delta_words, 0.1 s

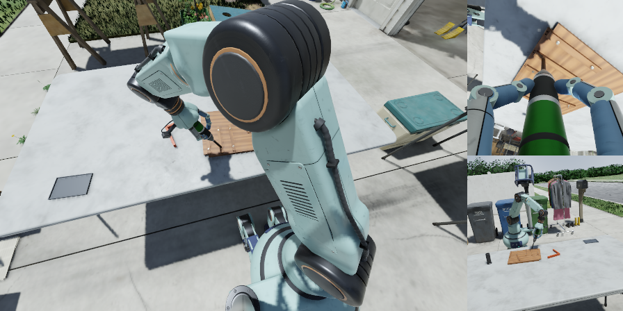R -117 492 368, 39 92 9, -23 0 97, 28, tips 0 -23 146, 18 11 146, -19 11 146. Base. Head -14 62. Camera 650, 0 88 47, 100 0 0

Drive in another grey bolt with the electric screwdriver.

R up 10 tipleft 2 close 15t500528485i468481475m532481476 B500500500 E499499
